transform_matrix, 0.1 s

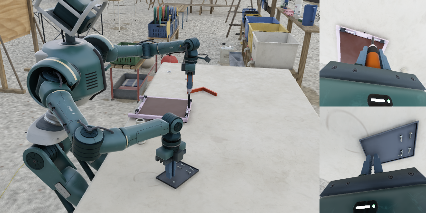R 476 -231 34, 0 0 -100, 56 83 0, 9. L 488 339 175, 0 0 -100, 5 -100 0, 30. Base. Camera 602 -1196 738, -16 90 -41, 98 17 1
right matrix: -0.825 0.565 0.002 0.476 0.565 0.825 0.003 -0.231 0.000 0.004 -1.000 0.034; gripper: 0.009
left matrix: 0.999 0.054 0.002 0.488 0.054 -0.999 0.004 0.339 0.002 -0.004 -1.000 0.175; gripper: 0.030
base: 0.000 0.000 0.000

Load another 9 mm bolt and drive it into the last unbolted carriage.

right matrix: -0.821 0.571 0.002 0.476 0.571 0.821 0.004 -0.231 0.000 0.004 -1.000 0.023
left matrix: 0.999 0.054 0.002 0.488 0.054 -0.999 0.004 0.339 0.003 -0.004 -1.000 0.176; gripper: 0.000
